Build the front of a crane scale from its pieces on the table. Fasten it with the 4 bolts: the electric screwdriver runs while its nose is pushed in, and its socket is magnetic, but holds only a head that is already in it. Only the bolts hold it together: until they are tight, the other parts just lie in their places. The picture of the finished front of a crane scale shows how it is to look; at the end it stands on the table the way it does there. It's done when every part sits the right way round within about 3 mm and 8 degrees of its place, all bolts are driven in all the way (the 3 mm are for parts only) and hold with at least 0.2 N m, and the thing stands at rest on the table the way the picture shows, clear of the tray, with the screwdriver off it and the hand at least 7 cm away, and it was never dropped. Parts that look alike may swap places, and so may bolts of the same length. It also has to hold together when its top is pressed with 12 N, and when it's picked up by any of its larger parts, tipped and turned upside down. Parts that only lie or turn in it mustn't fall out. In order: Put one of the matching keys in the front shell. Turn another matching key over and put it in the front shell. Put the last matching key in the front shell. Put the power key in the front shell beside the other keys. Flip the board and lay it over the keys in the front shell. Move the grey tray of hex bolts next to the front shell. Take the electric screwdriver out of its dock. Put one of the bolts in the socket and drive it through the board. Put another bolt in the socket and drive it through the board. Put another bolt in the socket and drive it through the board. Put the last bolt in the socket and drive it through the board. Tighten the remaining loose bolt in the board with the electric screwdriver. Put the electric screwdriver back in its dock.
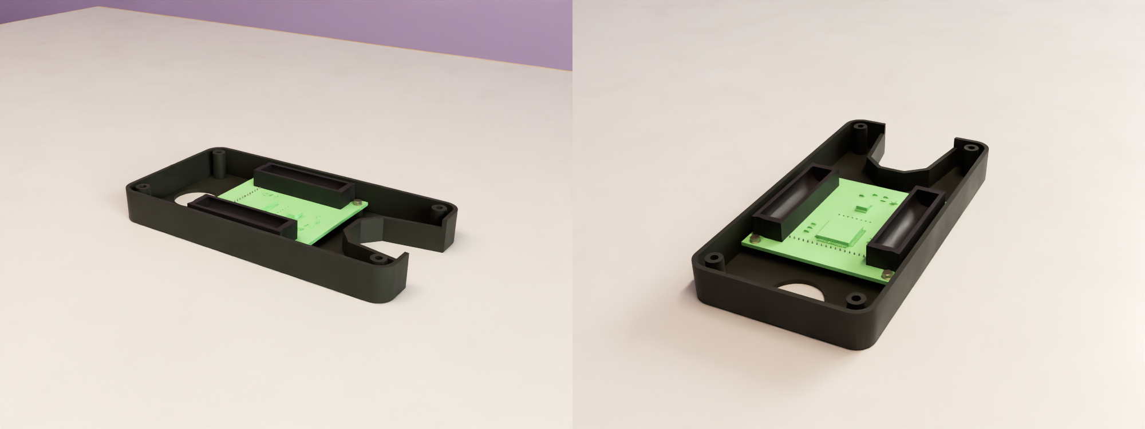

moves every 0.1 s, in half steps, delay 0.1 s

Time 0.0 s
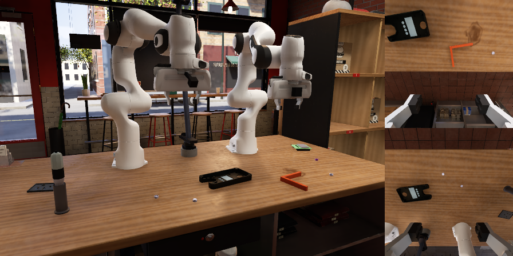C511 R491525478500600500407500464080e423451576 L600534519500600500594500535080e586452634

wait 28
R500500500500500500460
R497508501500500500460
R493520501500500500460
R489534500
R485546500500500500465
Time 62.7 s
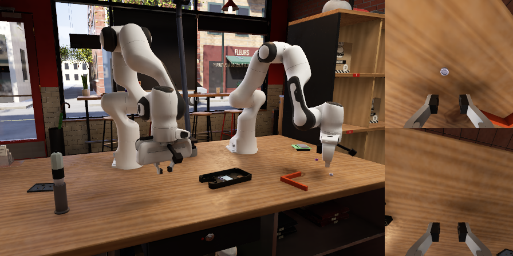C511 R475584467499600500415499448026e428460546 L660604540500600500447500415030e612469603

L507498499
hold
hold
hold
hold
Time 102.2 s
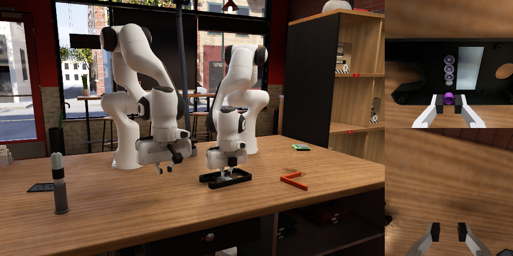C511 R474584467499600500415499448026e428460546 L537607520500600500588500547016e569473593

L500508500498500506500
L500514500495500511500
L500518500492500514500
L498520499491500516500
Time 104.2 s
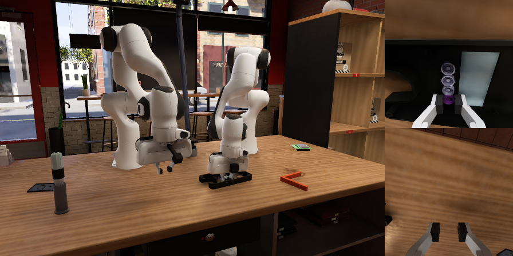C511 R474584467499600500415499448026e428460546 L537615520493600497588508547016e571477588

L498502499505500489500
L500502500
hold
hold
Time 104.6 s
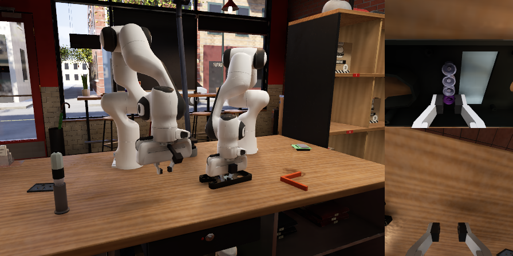C511 R474584467499600500415499448026e428460546 L537615520499600500588501547016e566477589

Le488502503
L500502500500500500515
L500502500500500500508
L500502500
hold
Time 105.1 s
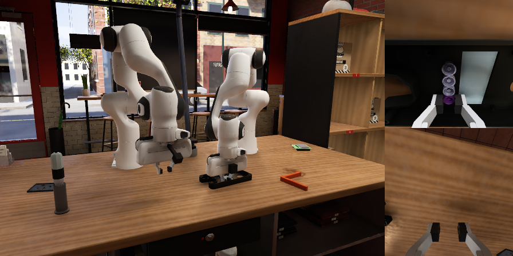C511 R474584467499600500415499448026e428460546 L537615520499600500588501547021e565477589

hold
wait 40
L500496500
L500486500
L498470499
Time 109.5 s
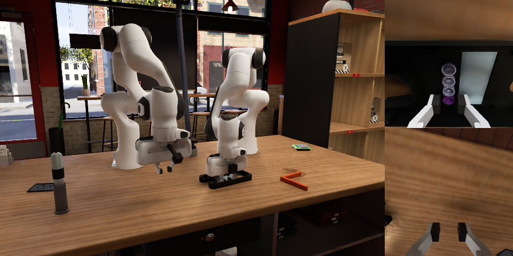C511 R474584467499600500415499448026e428460546 L537615520499600500588501547024e565477590

L501452498
L512442497501502498537
L541440496501504498500
L571448498
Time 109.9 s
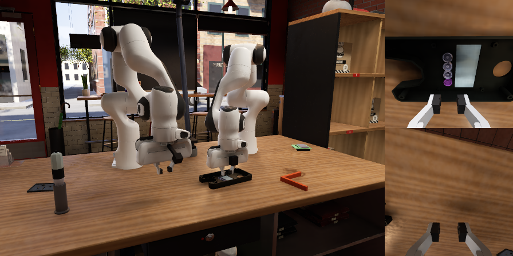C511 R474584467499600500415499448026e428460546 L539605520500600500589500546027e567472594

L594470499500504500500
L602490500502506501500
L605502499502506501500
L603500494500506500500
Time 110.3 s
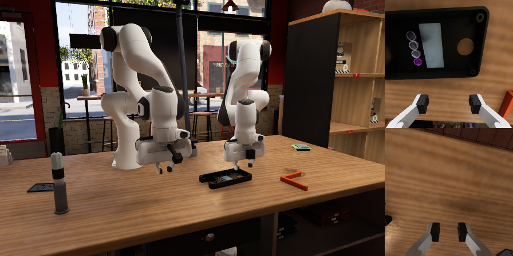C511 R474584467499600500415499448026e428460546 L558599520500600500590500543061e575466599

L605502495501506498500
L605500493501506498500
L607498494500504500500
L607498494500504500500
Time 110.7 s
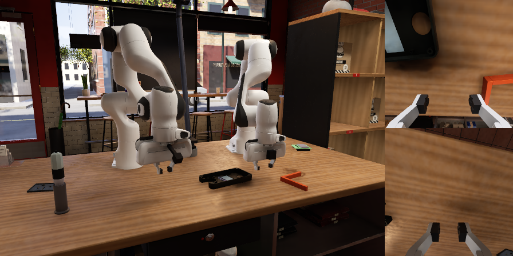C511 R474584467499600500415499448026e428460546 L580599519500600500592500538061e583466599

L607498494500504500500
L605498495500506500500
L607498500500506500500
L604498512501506498500
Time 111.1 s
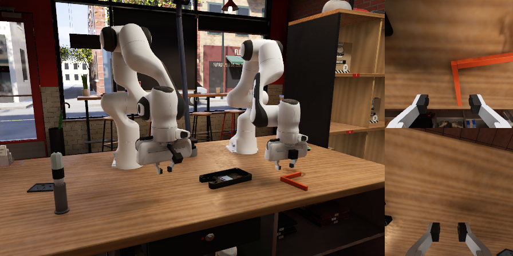C511 R474584467499600500415499448026e428460546 L603599517499600500594501534061e591466599

L598500529501506498500
L585500550498506499500
L571498574498506499500
L557496590500508500500
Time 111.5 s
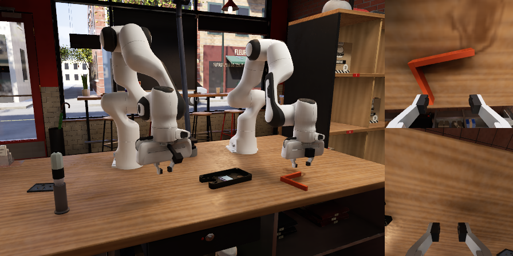C511 R474584467499600500415499448026e428460546 L623599525500600500596500530061e598465601

L549496595500508500500
L542498596500506500500
L539498597501506498500
L541500598503506499500
